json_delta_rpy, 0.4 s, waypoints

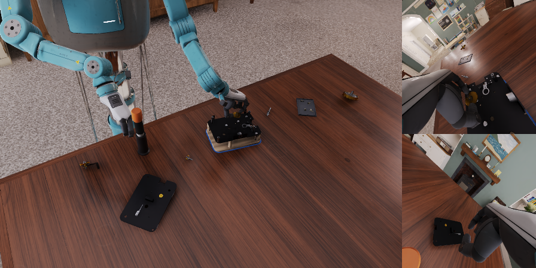R 522 101 971, 14 7 -99, 91 37 16, 6, tips 18 32 106, 18 63 108, 7 43 74. L 349 499 852, 8 5 -100, 41 -91 -1, 16, tips 17 -25 107, 17 -67 109, 6 -45 63. Base. Camera 1252 243 1698, -69 9 -72, 12 99 0

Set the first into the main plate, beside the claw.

{"right": {"position": {"x": 0.1, "y": 0.0, "z": -0.1}, "rotation": {"roll": 0.0, "pitch": 0.0, "yaw": 0.1}, "thumb": {"thumb_x": 0.0, "thumb_y": -0.1, "thumb_z": 0.0}, "index": {"index_x": -0.1, "index_y": 0.2, "index_z": -0.3}, "middle": {"middle_x": 0.0, "middle_y": 0.1, "middle_z": 0.2}}, "left": {"position": {"x": 0.2, "y": 0.2, "z": -23.3}, "rotation": {"roll": 0.1, "pitch": -0.1, "yaw": 0.0}, "grip": 0.02, "thumb": {"thumb_x": 0.0, "thumb_y": -4.0, "thumb_z": -2.0}, "index": {"index_x": 1.0, "index_y": 6.5, "index_z": -3.0}, "middle": {"middle_x": 0.0, "middle_y": 0.0, "middle_z": 0.5}}, "base": {"forward": 0.0, "left": 0.1, "turn_left": 0.0}}
